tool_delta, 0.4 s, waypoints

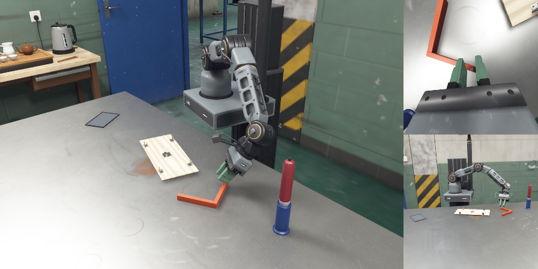R 62 668 971, -60 80 -5, -12 -2 99, 21. Base. Camera 1477, -1 47 88, 100 2 0

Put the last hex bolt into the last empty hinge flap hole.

R503499508504445494500 B500500500
